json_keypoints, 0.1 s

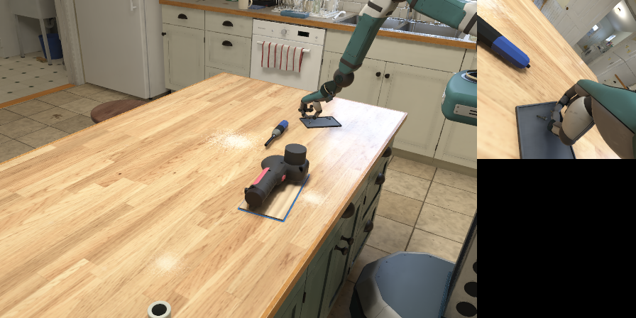R 631 -100 10, 3 -7 -100, 99 -10 3, 0, tips 18 40 106, 19 52 108, 7 45 63. Base. Camera 78 1395 653, 45 -76 -47, -85 -52 4
{"arm": {"points": [628.2, -90.6, 130.0, 621.5, -98.5, 10.1, 641.4, -100.6, 10.8], "thumb": [18.0, 39.5, 105.7], "index": [19.1, 52.1, 107.7], "middle": [6.6, 45.2, 63.3]}, "base": [0.0, 0.0, 0.000]}

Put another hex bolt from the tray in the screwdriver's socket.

{"arm": {"points": [626.9, -87.9, 134.4, 620.2, -95.8, 14.5, 640.1, -97.8, 15.2], "thumb": [18.1, 44.7, 102.5], "index": [20.1, 46.9, 104.3], "middle": [6.6, 45.2, 63.2]}}
